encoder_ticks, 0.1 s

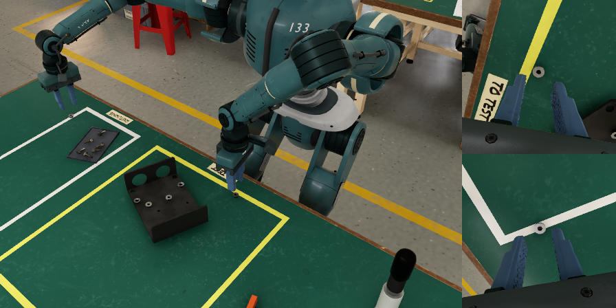R joints 81 88 -100 77 -86 72 -92, 354 -615 58, -1 0 -100, 98 -17 -1, 30. L joints 115 3 -133 119 -84 43 23, 311 23 57, 1 0 -100, 99 17 0, 30. Torso joints 350. Base. Camera 964 535 867, -59 -47 -65, -62 79 -1
2972,3048,915,2920,1070,2868,1005,30,3356,2078,534,3396,1096,2534,2308,30,350,0,0,2048

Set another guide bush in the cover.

2972,3048,915,2920,1070,2868,1005,30,3352,2077,531,3394,1092,2532,2309,24,350,0,0,2048
